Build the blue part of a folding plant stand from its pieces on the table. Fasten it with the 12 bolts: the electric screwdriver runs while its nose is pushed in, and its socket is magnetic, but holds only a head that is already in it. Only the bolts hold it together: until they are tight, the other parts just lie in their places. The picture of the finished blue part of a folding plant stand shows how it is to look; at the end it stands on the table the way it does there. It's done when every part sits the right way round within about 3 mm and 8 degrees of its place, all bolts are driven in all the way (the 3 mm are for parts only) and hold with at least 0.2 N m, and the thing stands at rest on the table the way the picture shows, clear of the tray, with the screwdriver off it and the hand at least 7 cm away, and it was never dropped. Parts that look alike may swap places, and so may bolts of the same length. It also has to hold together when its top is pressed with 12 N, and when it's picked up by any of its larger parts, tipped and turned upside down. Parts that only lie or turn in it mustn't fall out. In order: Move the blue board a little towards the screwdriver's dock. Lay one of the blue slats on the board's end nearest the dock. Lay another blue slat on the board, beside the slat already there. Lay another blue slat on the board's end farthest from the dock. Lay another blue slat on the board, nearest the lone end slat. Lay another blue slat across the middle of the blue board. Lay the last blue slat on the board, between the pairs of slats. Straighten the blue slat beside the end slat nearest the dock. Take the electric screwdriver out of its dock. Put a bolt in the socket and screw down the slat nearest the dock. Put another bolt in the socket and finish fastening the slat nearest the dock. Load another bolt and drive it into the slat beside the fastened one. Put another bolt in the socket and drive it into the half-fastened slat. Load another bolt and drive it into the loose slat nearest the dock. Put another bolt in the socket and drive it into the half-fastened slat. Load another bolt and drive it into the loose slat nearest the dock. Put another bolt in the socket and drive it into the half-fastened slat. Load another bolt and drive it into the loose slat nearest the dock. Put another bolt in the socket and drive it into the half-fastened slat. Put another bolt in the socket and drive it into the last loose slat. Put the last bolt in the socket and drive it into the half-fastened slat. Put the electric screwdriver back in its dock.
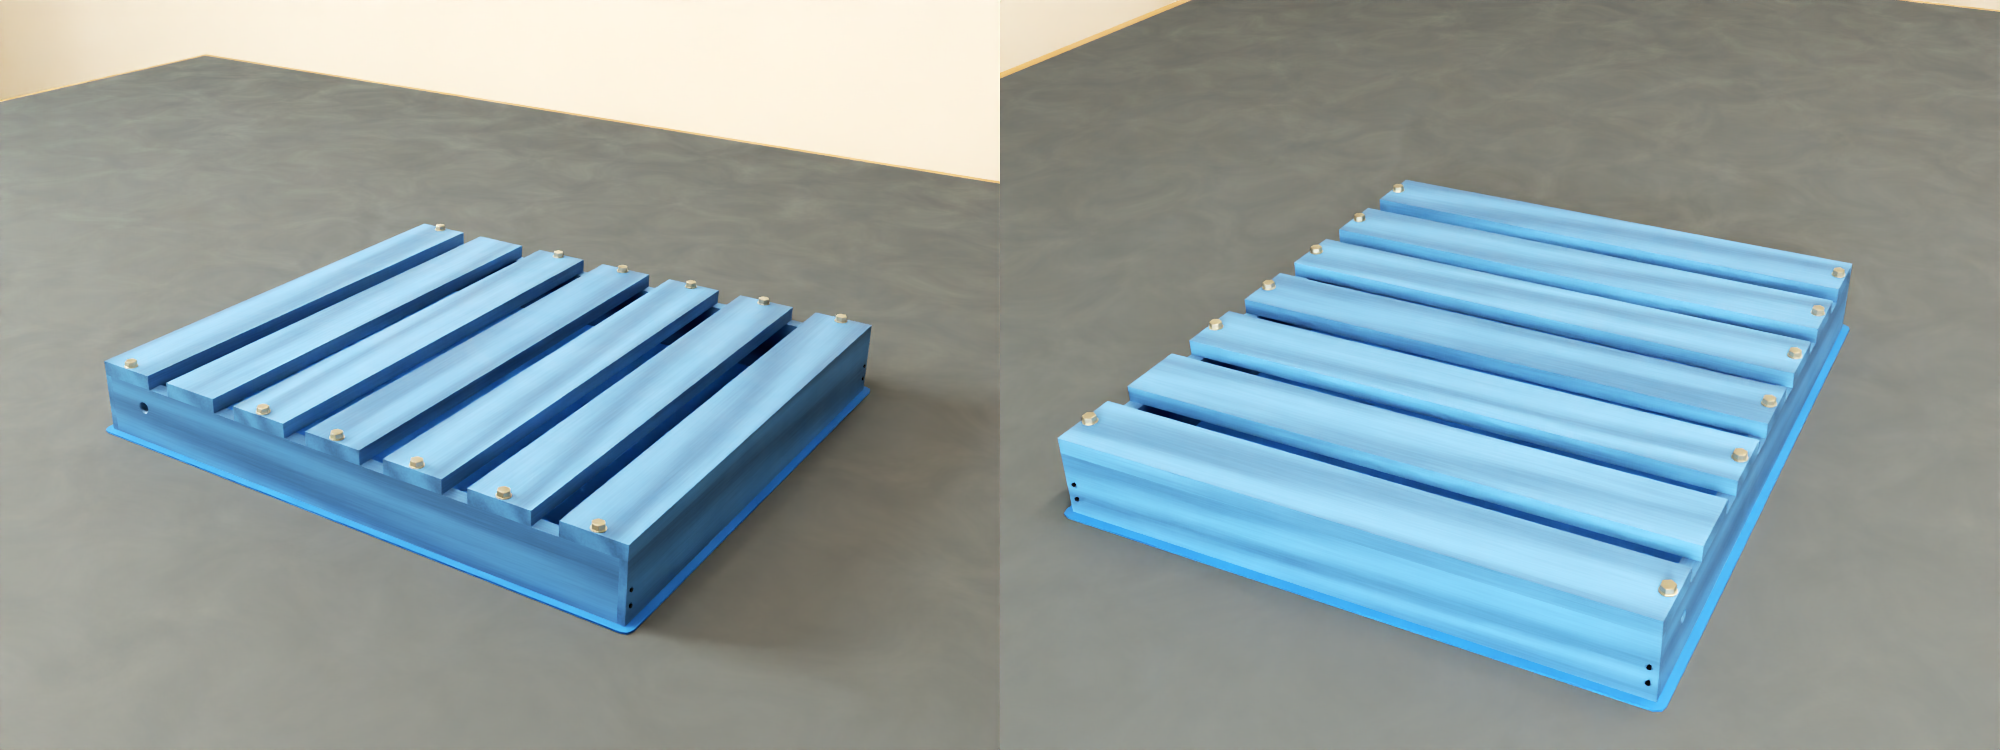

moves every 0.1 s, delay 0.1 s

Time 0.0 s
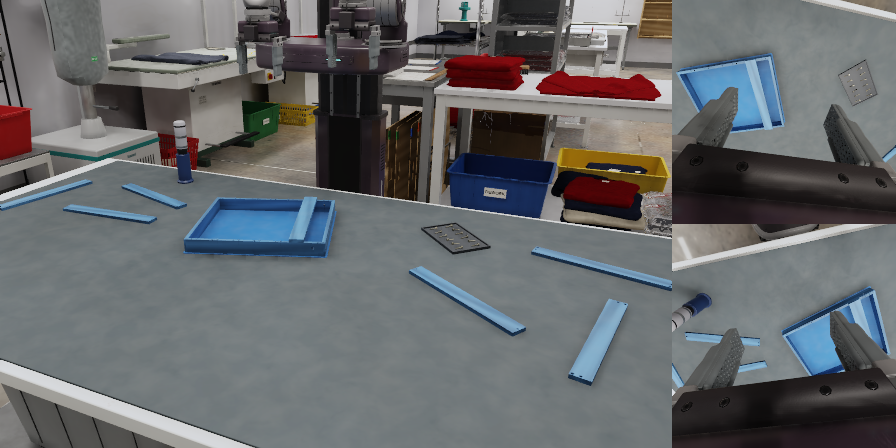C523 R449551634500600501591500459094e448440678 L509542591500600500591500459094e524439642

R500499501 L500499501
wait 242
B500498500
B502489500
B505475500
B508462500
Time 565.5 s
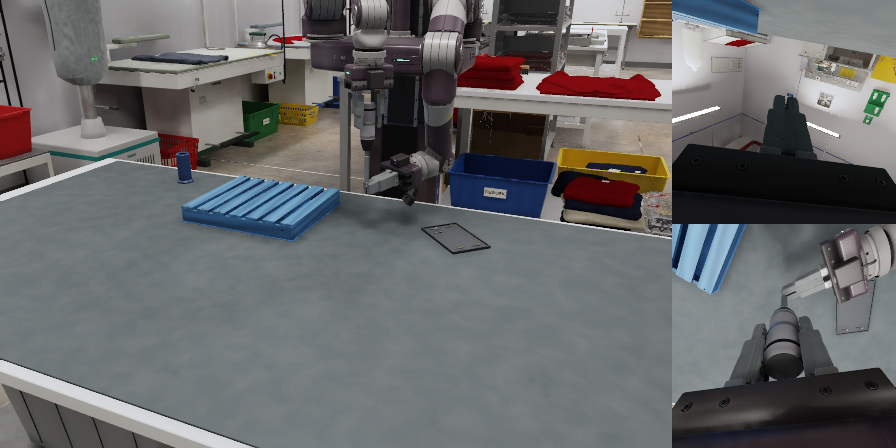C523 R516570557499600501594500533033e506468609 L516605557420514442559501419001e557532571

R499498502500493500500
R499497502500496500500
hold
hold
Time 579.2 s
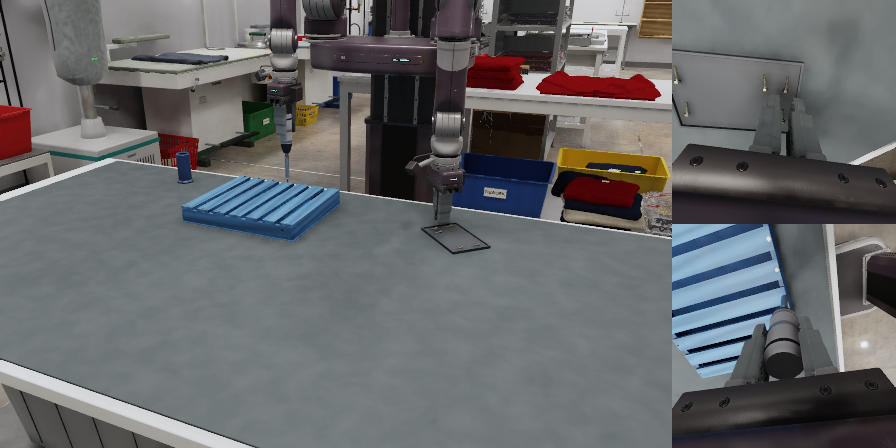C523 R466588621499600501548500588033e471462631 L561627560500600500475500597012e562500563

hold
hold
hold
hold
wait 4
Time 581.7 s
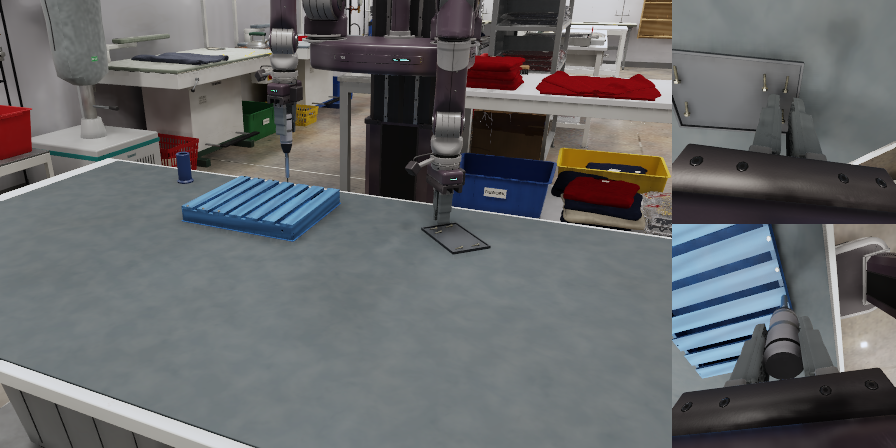C523 R466588621499600501548500588033e471462631 L561627560500600500475500597012e562500563

R500497499
R500501500
R500501501
R500498502
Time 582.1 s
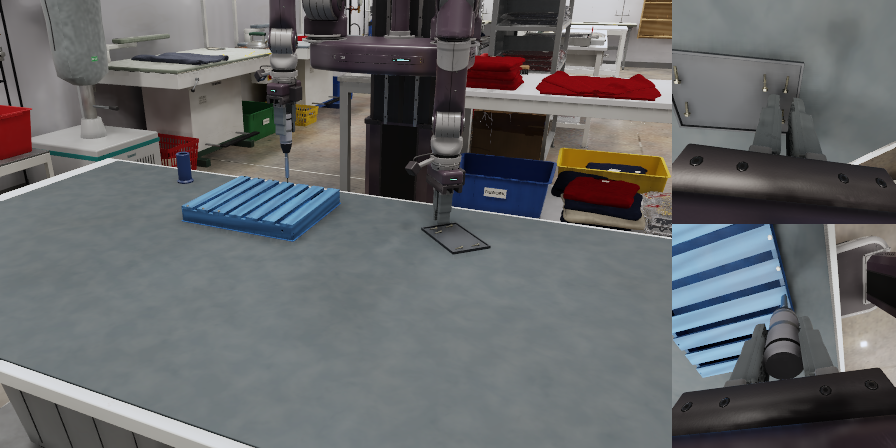C523 R466588621499600501548499588033e471462630 L561627560500600500475500597012e562500563

R500498502
R501499503
R501500503
R501499503
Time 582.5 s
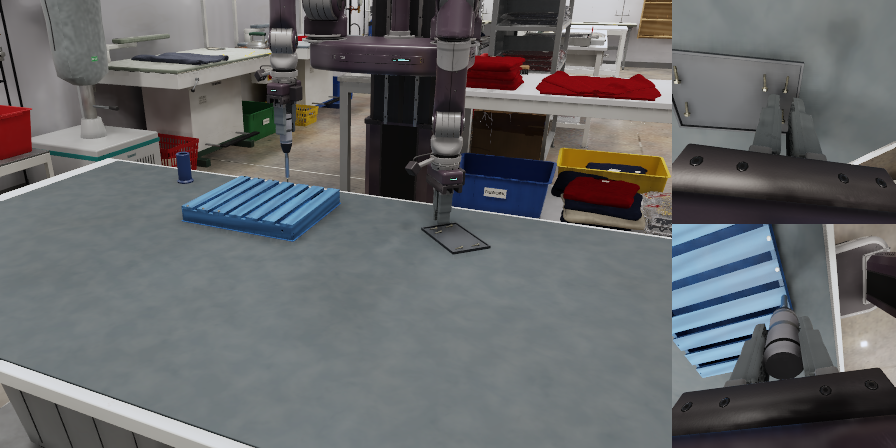C523 R466588621499600501548500588033e471462631 L561627560500600501475500597012e562500563

hold
R499499502
R498499501
R499499500
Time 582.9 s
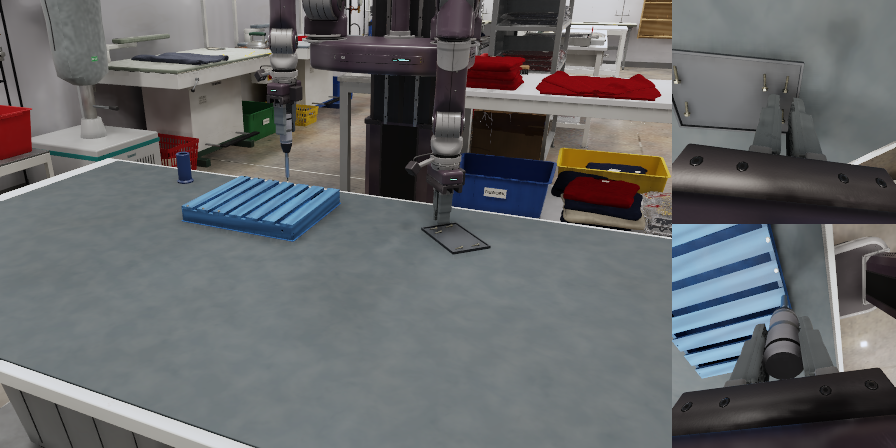C523 R465588622499600501548500588033e470462631 L561627560500600500475500597012e562500563

R500499499
hold
R502499500
hold
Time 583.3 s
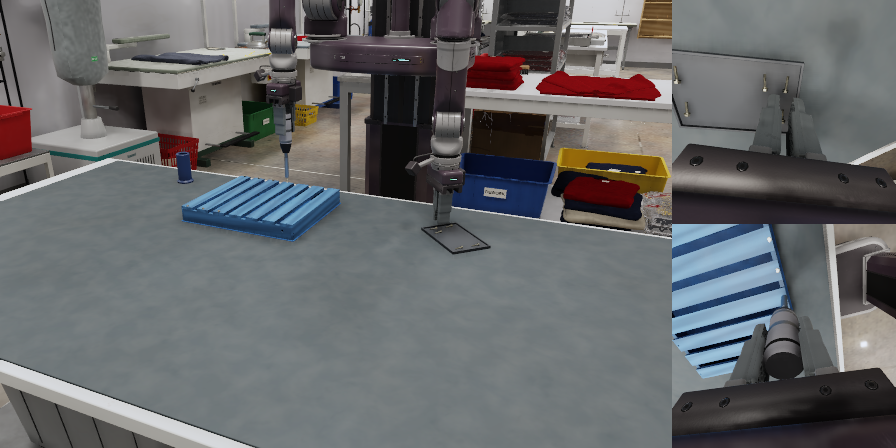C523 R465588621499600501548500588033e471462631 L561627560500600501475500597012e562500563

R502499500
R503499501
R501500501
R499501502
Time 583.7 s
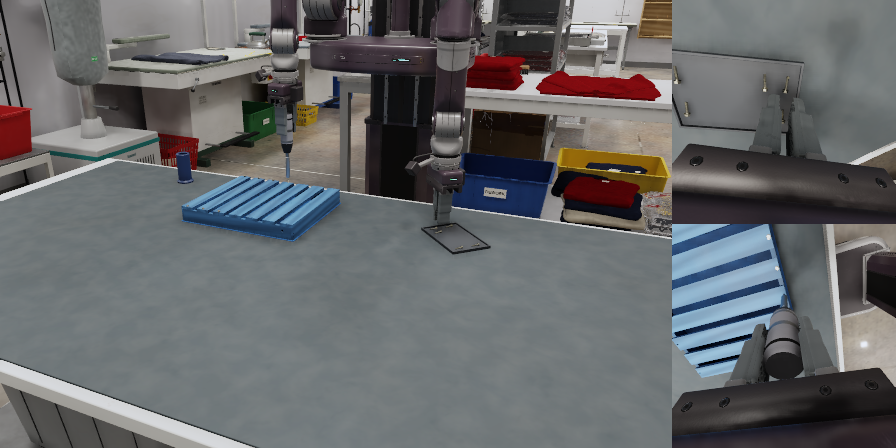C523 R466588621499600501548500588033e471462631 L561627560500600500475500597012e562500563

hold
hold
hold
hold
hold
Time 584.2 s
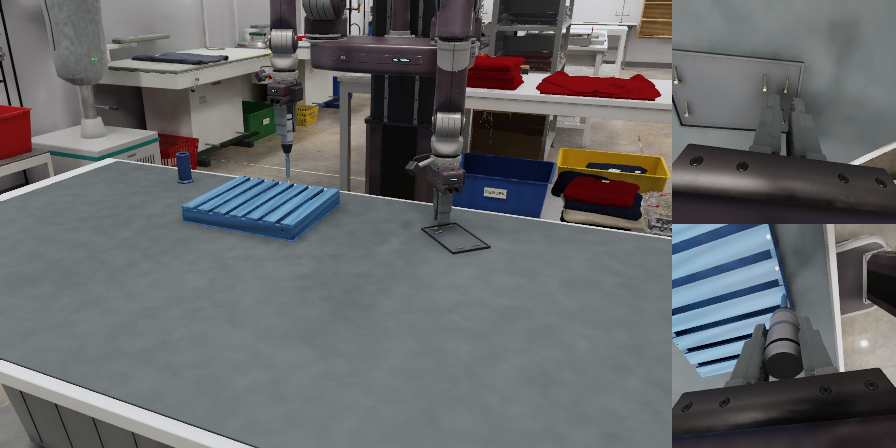C523 R466588621499600501548500588033e471462630 L561627560500600501475500597012e562500563

hold
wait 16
R499499501
R499496501
R500495501
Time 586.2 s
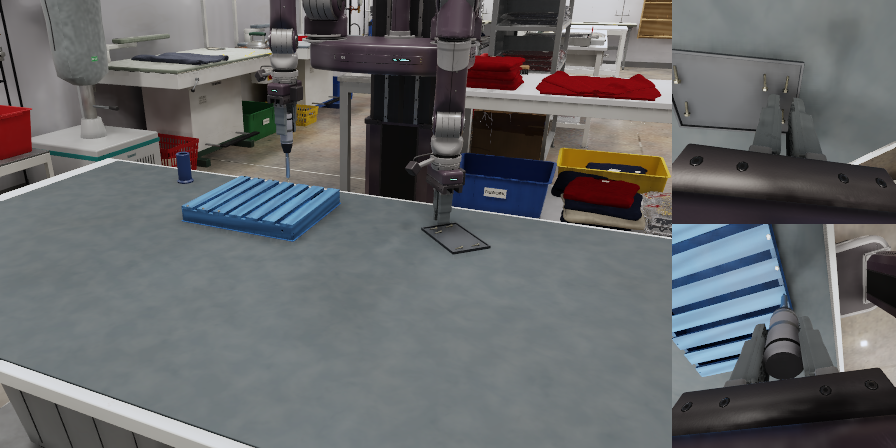C523 R466587621499600501548499588033e471461631 L561627560500600501475500597012e562500563

R500498501
R500501501
hold
R500499502
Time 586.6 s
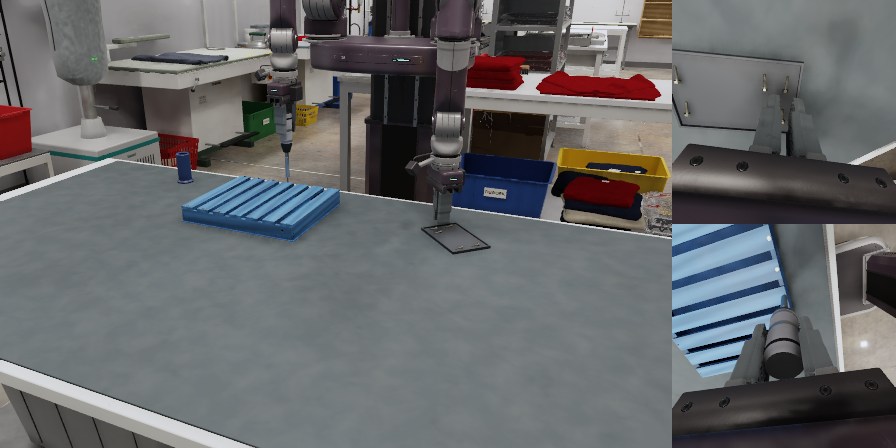C523 R466588621499600501548500588033e471462631 L561627560500600501475500597012e562500563

R499499502
R499499502
R499499502
R499499502
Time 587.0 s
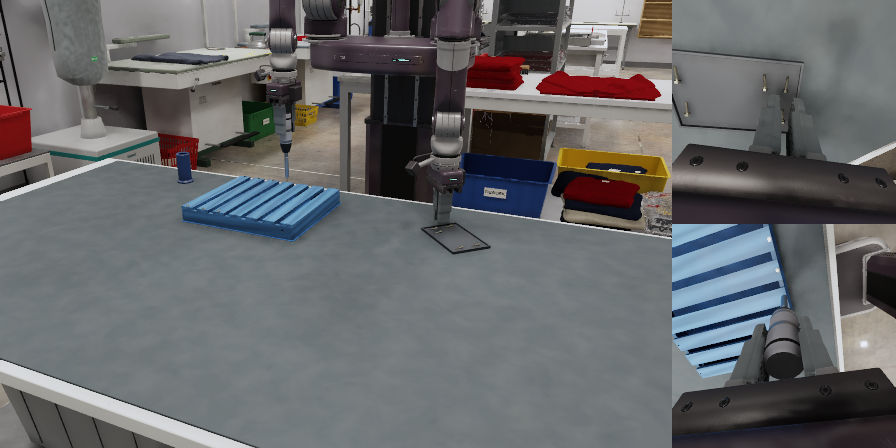C523 R465588621499600501548500588033e470462631 L561627560500600501475500597012e562500563

R499499500
R500499499
R501499499
R502499500
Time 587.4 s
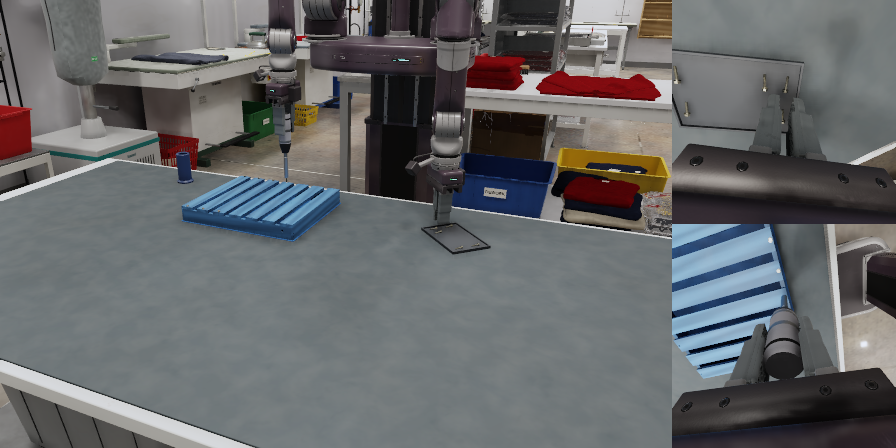C523 R465588621499600501548500588033e470462631 L561627560500600501475500597012e562500563

R502499502
hold
R501499503
R501499504
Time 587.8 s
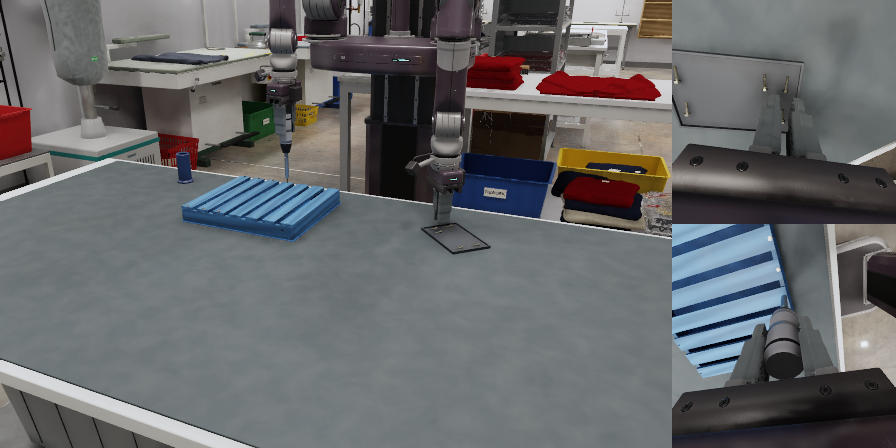C523 R465588621499600501548500588033e471462631 L561627560500600501475500597012e562500563

hold
R501500502
R500500501
R499501500
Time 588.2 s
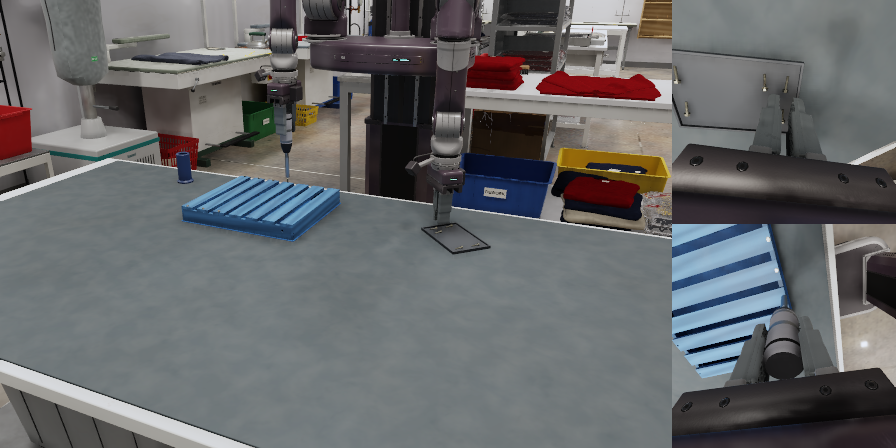C523 R466588621499600501548500588033e471462632 L561627560500600500475500597012e562500563

hold
hold
R500500500
hold
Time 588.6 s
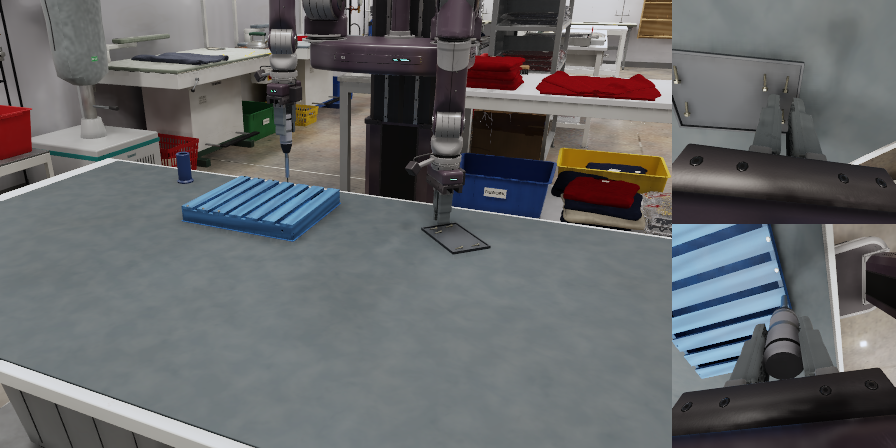C523 R465588621499600501548499588033e471462631 L561627560500600501475500597012e562500563

R500500500499500500500
hold
hold
hold
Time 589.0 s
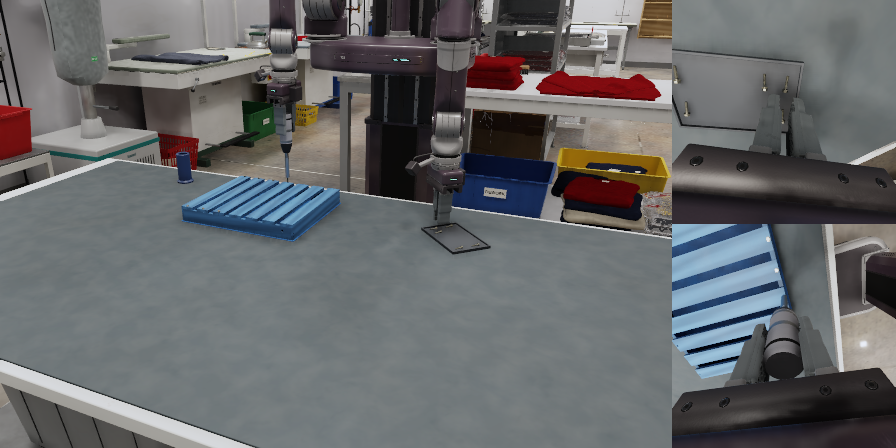C523 R465588621499600501548499588033e470462631 L561627560500600500475500597012e562500563

hold
hold
hold
hold
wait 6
